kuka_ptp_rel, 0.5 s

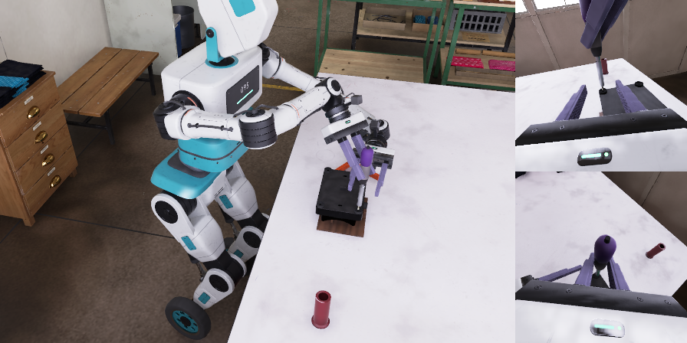R joints 106 11 -96 93 -118 100 -75, 577 -67 1008, 63 -31 -71, -44 -90 0, 29. L joints 52 32 -57 76 -50 49 -77, 566 -14 909, 14 -97 -21, -99 -15 0, 70. Torso joints 301. Base. Camera 853 -1211 1883, -38 70 -61, 88 48 0

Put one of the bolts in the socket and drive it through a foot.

R: PTP_REL {A1 -0.46, A2 -0.20, A3 -0.38, A4 -0.19, A5 -0.41, A6 -0.36, A7 0.26}
R: GRIP(0.3)
